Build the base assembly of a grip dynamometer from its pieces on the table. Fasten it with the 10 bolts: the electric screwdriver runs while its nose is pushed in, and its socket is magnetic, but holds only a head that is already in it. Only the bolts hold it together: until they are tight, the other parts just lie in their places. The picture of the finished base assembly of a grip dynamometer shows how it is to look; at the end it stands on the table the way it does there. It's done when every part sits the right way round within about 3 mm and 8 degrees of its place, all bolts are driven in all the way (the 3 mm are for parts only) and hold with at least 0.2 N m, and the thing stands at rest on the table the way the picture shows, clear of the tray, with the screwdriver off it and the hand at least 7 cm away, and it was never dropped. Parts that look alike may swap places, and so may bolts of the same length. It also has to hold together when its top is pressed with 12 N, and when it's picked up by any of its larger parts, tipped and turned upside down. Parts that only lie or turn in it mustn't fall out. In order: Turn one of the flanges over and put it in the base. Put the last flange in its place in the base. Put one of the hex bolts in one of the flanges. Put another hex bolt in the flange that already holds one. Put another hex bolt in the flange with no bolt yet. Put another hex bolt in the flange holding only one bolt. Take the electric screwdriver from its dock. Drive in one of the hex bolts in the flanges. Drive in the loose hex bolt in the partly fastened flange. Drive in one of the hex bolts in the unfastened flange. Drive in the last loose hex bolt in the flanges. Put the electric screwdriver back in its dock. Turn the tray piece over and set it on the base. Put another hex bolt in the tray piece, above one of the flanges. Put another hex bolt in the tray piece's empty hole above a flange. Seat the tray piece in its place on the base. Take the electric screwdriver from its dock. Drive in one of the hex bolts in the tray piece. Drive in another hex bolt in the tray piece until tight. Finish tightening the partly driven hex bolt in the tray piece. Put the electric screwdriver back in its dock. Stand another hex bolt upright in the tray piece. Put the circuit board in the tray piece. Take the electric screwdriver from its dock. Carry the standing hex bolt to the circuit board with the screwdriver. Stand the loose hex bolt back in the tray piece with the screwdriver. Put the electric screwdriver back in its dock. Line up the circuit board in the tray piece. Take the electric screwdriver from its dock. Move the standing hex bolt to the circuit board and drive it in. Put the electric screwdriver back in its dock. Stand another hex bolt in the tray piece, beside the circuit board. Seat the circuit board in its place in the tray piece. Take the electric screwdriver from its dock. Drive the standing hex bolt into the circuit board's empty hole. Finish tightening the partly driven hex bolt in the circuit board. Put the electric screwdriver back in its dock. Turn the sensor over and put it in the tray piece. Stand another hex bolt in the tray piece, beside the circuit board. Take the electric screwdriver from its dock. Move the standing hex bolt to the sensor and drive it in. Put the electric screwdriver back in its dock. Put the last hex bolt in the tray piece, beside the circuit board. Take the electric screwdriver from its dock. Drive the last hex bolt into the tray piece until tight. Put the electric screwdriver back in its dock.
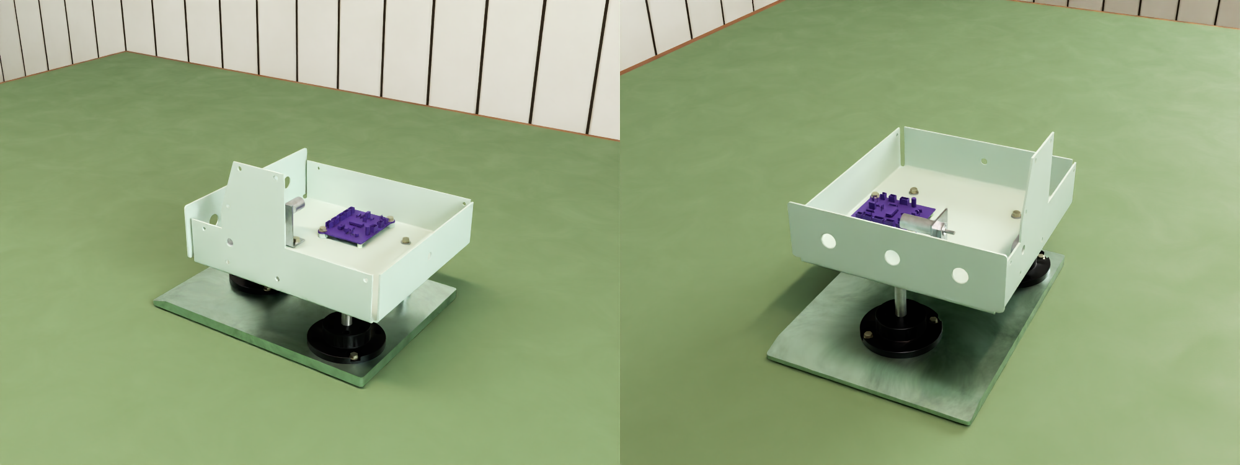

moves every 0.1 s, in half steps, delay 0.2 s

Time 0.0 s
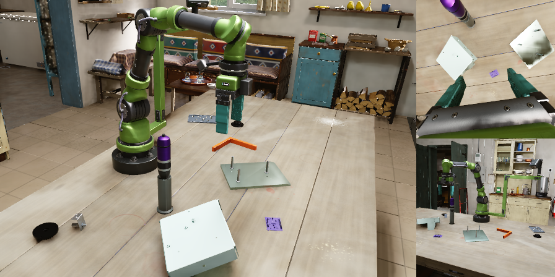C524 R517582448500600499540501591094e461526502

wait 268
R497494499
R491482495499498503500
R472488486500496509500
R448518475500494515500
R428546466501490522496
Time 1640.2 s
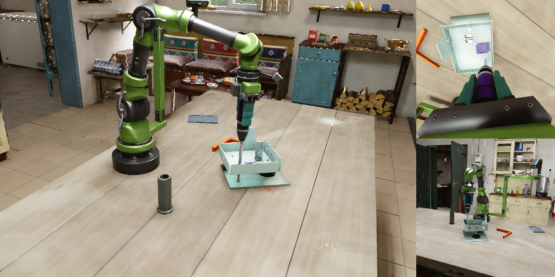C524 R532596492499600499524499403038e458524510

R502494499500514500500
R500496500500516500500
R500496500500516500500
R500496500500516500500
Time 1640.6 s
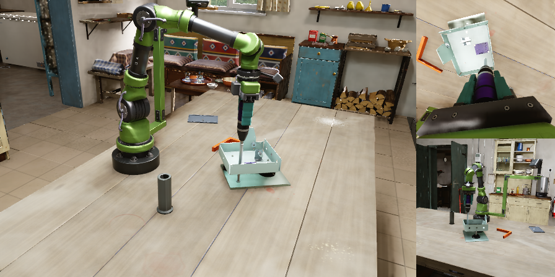C524 R532596492499600499511499401038e458524510

R502496499500512500500
R500496496502506499500
R502496490507500501500
R503496481512500502500
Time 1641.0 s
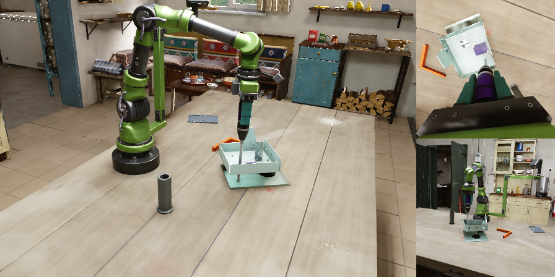C524 R532596492499600500503500400038e458524510

R504498474514500503500
R504502470519500503500e517514460
R503504472517500504500
hold
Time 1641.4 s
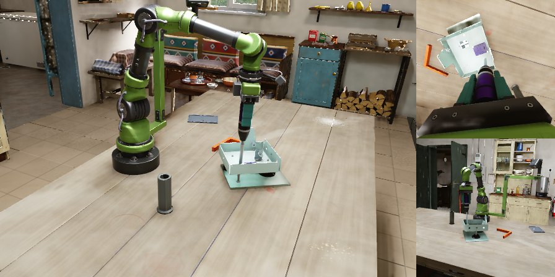C524 R533595487498600508503508400038e461526504

R501502497
R501502502
R501502502
hold
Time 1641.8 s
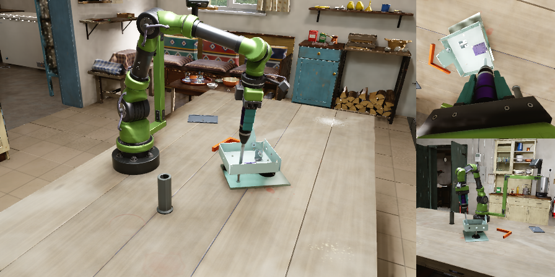C524 R533597485496599514503514401038e463527502

R499500503
R500500504
R500498504
R500498504
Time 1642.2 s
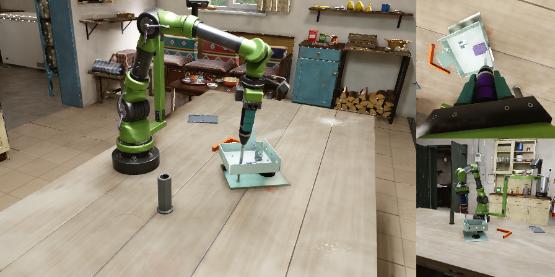C524 R533597485496599514503514401038e462527502

R500498504
R500498509499500498500
R498498512495500498500
R497498514491500500500
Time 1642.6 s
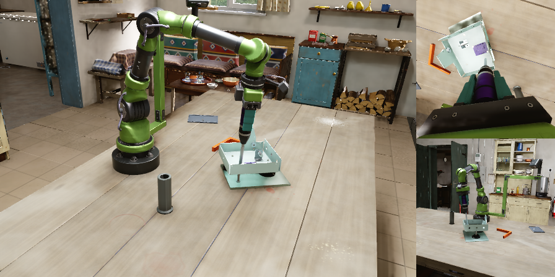C524 R533597486497599514503514401038e462526503

R497498514488500498500
R497498514488500498500
R497498514488500498500
R497500514488500498500
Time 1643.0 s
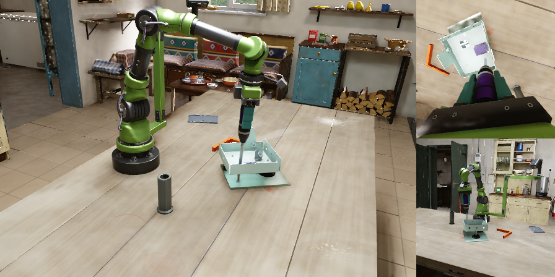C524 R532597489498600506503506400038e460525507

R498500510490500498500
R498502505
hold
hold
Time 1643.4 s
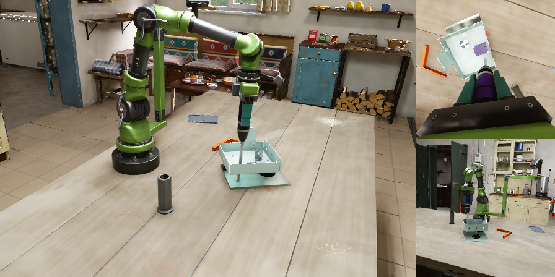C524 R532597492499600500503500400038e458524509

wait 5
R500500500
R500496500
R500496500498488501500
R500496500498472501500
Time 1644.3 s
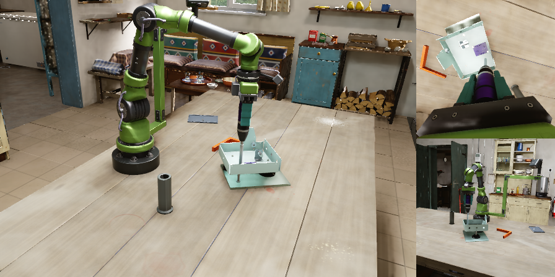C524 R532596492499600500503500400038e458524510

R499496503500456500500
R500498500500448500500
R500498500500444500500
R500500500500444500500
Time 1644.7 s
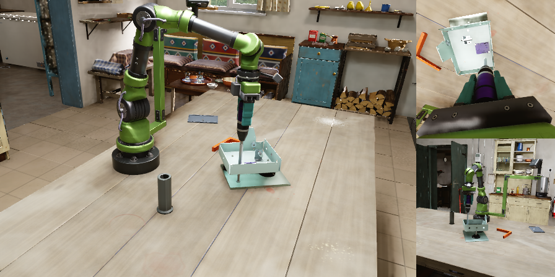C524 R532596492499600499531499405038e458524510

R500500500500450500500
R500500500500458500500
R498500501500474500500
hold
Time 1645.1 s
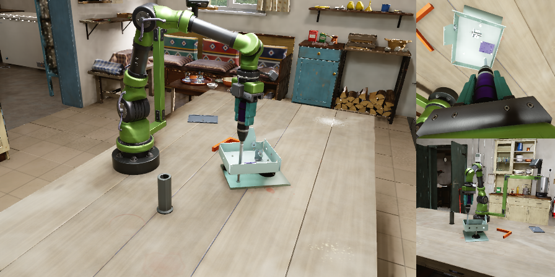C524 R532596492499600498563499423038e458524509

hold
R500502500
hold
hold
hold
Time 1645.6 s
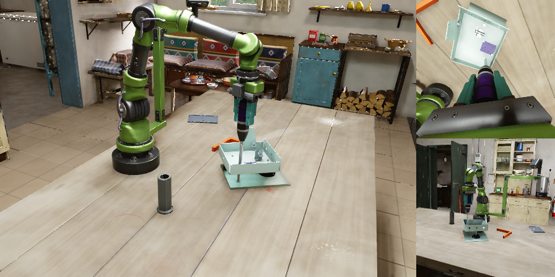C524 R532596492500600498566499425038e457524509

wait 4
R500500500500506500500
R500500500500512500500
R500498500500516500500
R502498499500516500500
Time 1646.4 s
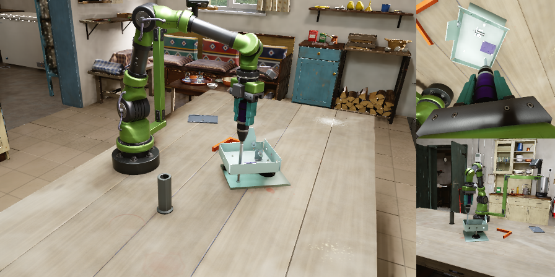C524 R532596492500600498564499423038e457524510

R502496499500516500500
R502496499500516500500
R500494500500516500500
R500494500500516500500
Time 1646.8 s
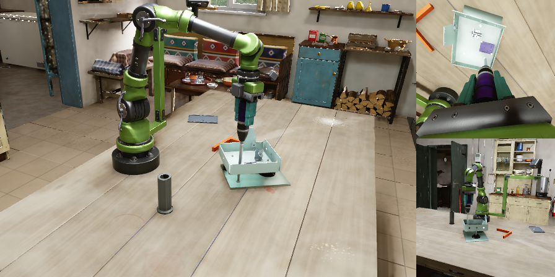C524 R532596492499600499555499416038e458524509

R500494500499516498500
R500496500499516498500
R500496500500516500500
R502494499501514502500
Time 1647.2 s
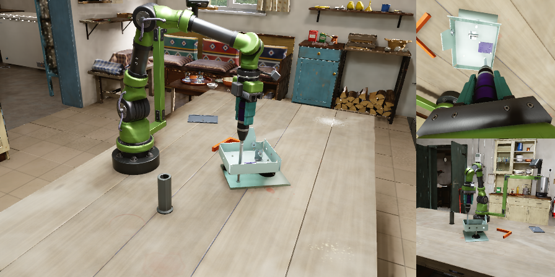C524 R532596492500600498543499410038e457524510

R504494500
R507496501500502504500
R514496503498500510500
R521498504497500514500
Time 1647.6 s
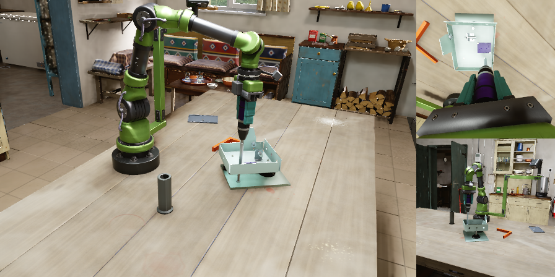C524 R533595492498600499537500407038e459524509

R527502506496500517500e552524469
R527504506496500517500
R519504505498500512500
R508504503
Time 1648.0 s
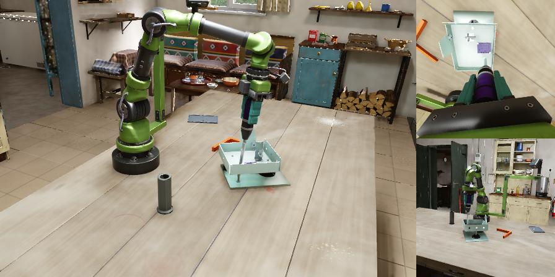C524 R538596493486599496537502407038e469529504

R500504500
hold
R500500500
R498500501
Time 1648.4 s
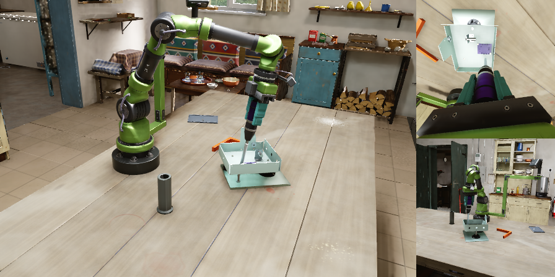C524 R539597493484599496537502407038e471530503

R497500499
hold
R497498499
R495500498
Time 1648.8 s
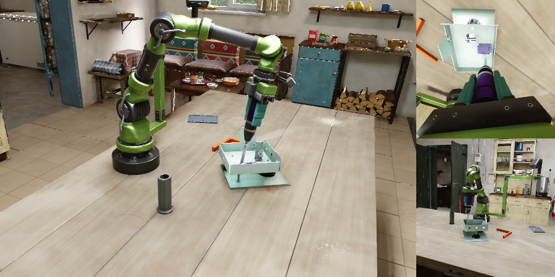C524 R538597493484599496537502407038e471529503

R493500499499500498500
R490500498501500497500
R486500497501500493500
R484500498500500491500
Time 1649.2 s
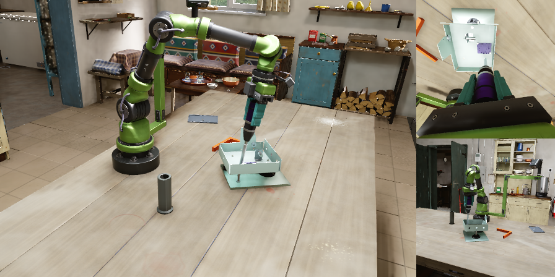C524 R537597493486599497537502407038e469528504

R484500498502500488500
R484500498502500488500
R486500497502500488500
R486502497500500491500
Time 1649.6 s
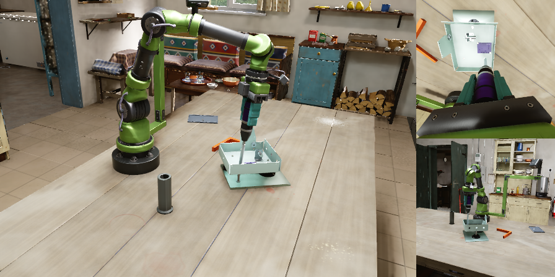C524 R534597492495600498537500407038e461525507

R490502498501500493500
hold
hold
hold
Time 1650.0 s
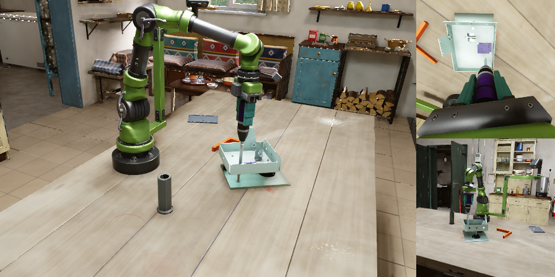C524 R532597492500600499537499407038e457524509

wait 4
R500500500
R500496500
R500496500501492502500
R502496499500476500500
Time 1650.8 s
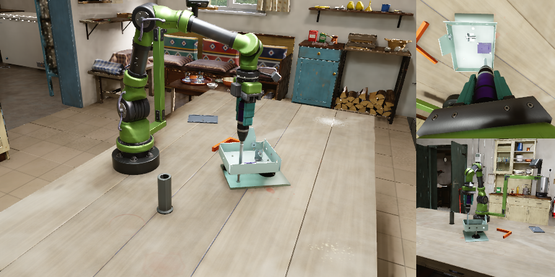C524 R532596492500600499537499407038e457524509

R502496499500462500500
R500496500500452500500
R500498500500446500500
R500498500500444500500
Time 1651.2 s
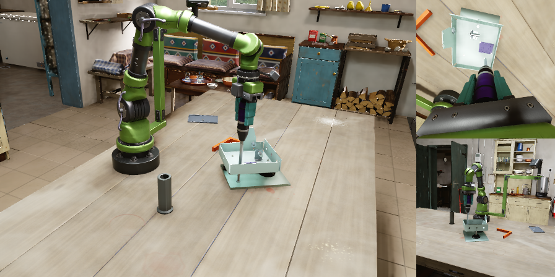C524 R532596492499600499559500419038e458524509

R498498501500448500500
R498500501500454500500
R500500500500468500500
R500500500500486500500
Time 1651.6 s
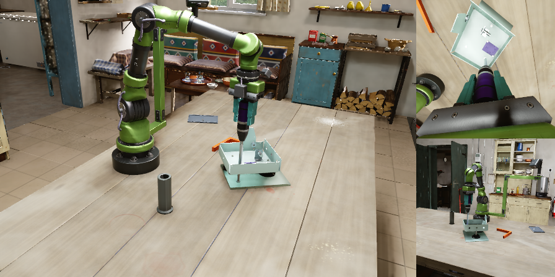C524 R532596492500600499586499450038e457524509

hold
hold
hold
hold
hold
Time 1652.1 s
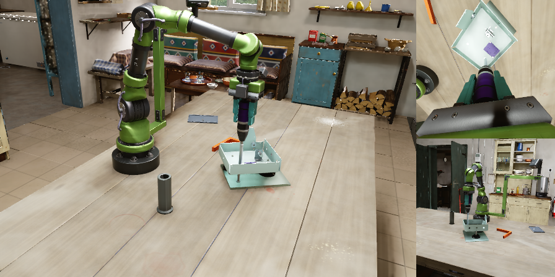C524 R532596492500600499588499452038e457524509

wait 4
R500500500500504500500
R500500500500510500500
R500500500500514500500
R500500500500516500500
R500500500500516500500
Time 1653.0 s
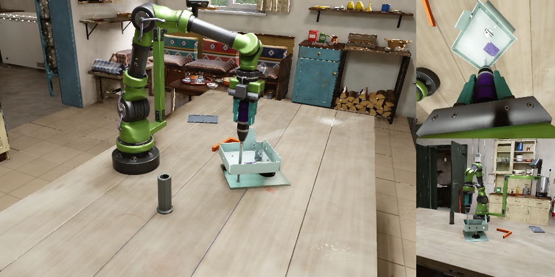C524 R532596492500600499585499447038e457524509

R500500500500516500500
R500500500500516500500
R500500500500516500500
R500498500500516500500
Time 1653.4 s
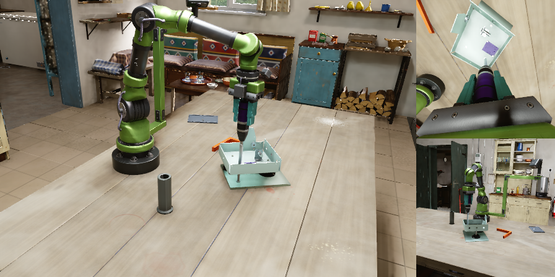C524 R532596492500600499578499437038e457524509

R499498498500518500500
R501498497500518500500
R502498499500516500500
R500498500499516498500
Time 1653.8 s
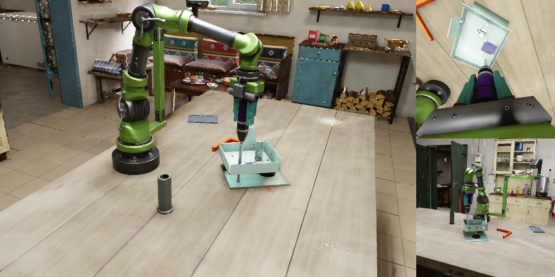C524 R532596492499600499568500427038e457524509

R500498500499516498500
R500498500500516500500
R500498500500516500500
R500496500500516500500
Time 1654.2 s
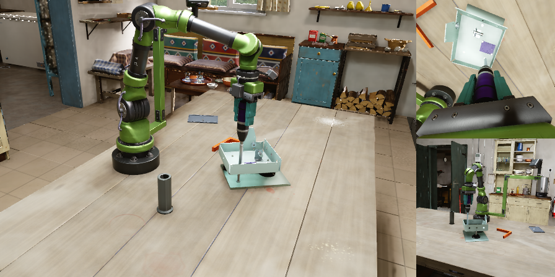C524 R532596492500600499559499419038e457524509

R500496500500516500500
R500496500500516500500
R500498500500516500500
R500498500500516500500
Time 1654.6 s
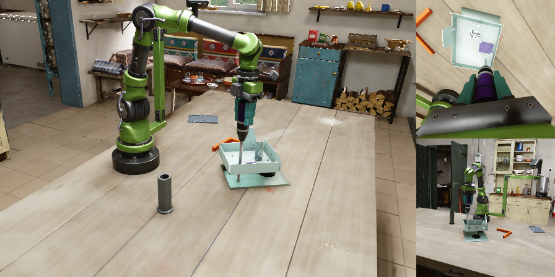C524 R532596492500600499550499413038e457524510

R502498499500516500500
R500496500500516500500
R500496500500516500500
R500496500500516500500
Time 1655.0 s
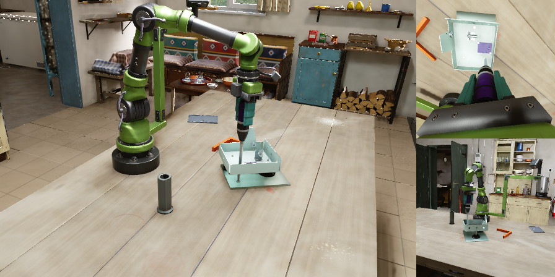C524 R532596492500600499538499407038e458524510

R500498500500516500500
R500498500500516500500
R500498500500516500500
R501498497500518500500
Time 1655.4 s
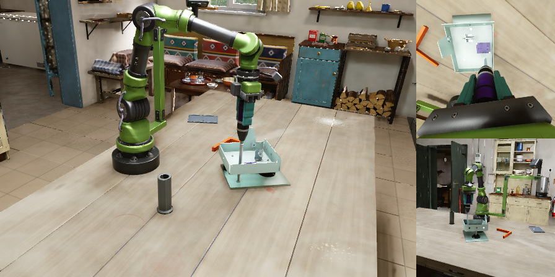C524 R532596492500600499528499404038e458524510

R501498497500518500500e500502491
R501498497500516500500
R500498500500516500500
R500496500500516500500
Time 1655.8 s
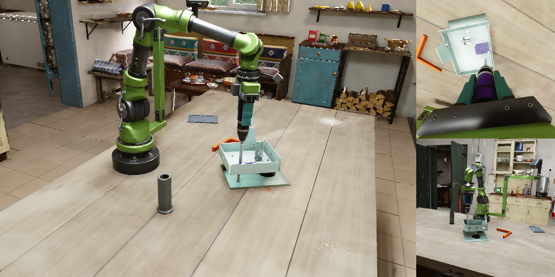C524 R532596491500600499516499401038e458524509

R500496500500516500500
R500496500500516500500
R500498500500516500500
R500496500500516500500
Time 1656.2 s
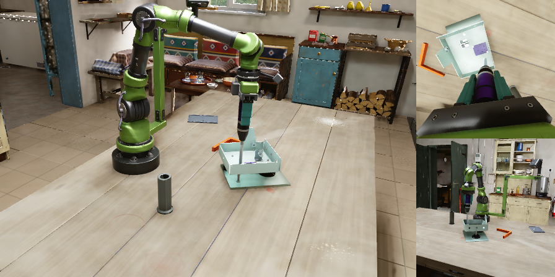C524 R532596491500600499504499400038e458524509

R500496500500516500500
R501496502500516500500
R501498502500516500500
R500498500500516500500
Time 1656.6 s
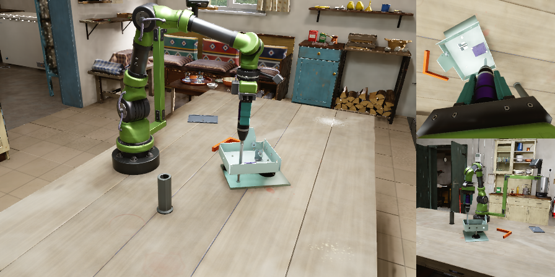C524 R532596491500600500492500400038e458524509

R499498498500516500500
R500498500500516500500
R500498500500516500500
R500498500500516500500
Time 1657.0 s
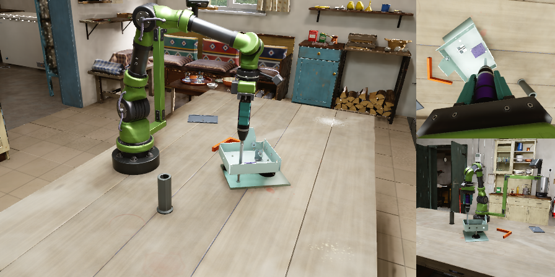C524 R532596491500600500478500402038e458524510

R500496500500516500500
R499496498500512500500
R497496497499506498500
R488496498499502494500
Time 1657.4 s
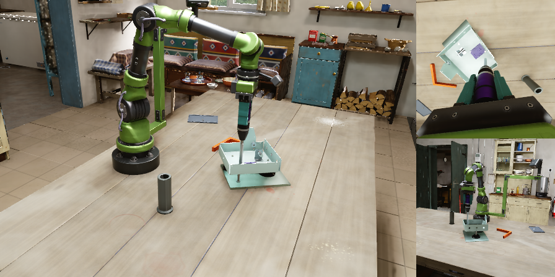C524 R532596491500600500469500405038e458524510

R480496498502500488500
R474496496504500483500
R470498496503500481500
R474502496503500486500
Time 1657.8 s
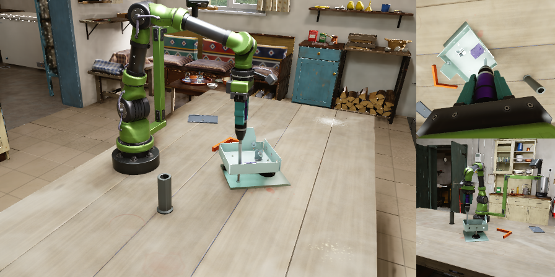C524 R527595490510600501468504405038e452522515

R488504497501500493500
R497502499
R500502500
R500502500
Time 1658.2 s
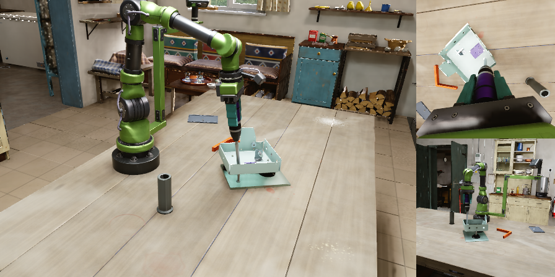C524 R525596490515599502469506405038e447521519

R503502501
R504500500
R504498500
R504498500
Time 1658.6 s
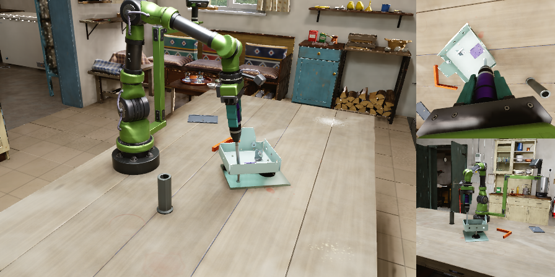C524 R525597490514599502469506405038e448521518

R505498502
R505498502
R507498501501500502500
R510498502500500504500
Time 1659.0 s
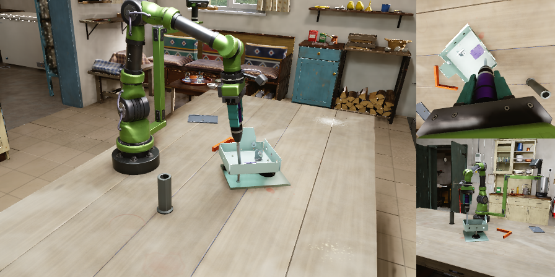C524 R526597490514599502469506405038e448521518

R514498503498500510500
R514498503498500512500
R514500503498500512500
R514500503498500512500
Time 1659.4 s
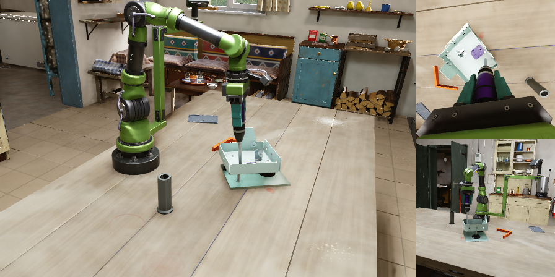C524 R529597491507600501468503405038e452522514

R516500502497500512500
R513500501498500510500
hold
hold
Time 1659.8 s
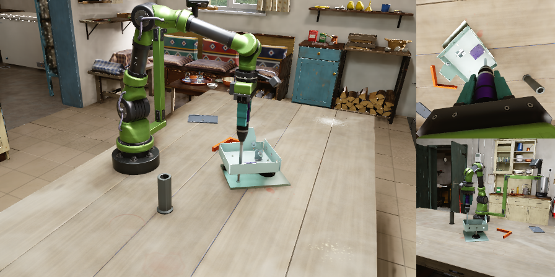C524 R532597491500600499468499405038e458524510

hold
hold
hold
hold
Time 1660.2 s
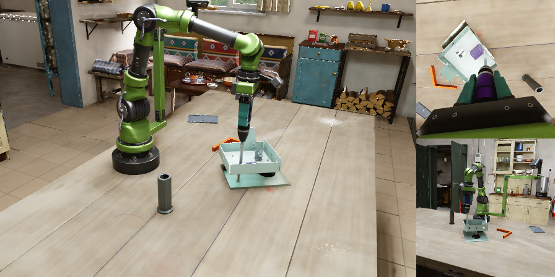C524 R532597491499600499468499405038e458524510

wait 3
R500498500
R500496500500496500500
R500496500500482500500
R500496500500466500500
R500498500500452500500
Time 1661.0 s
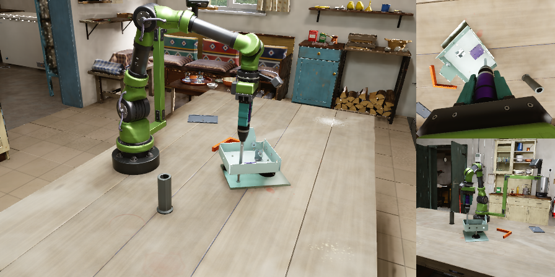C524 R532596491499600499474499404038e458524510

R500498500500446500500
R501498502500444500500
R501498502500446500500
R500500500500454500500
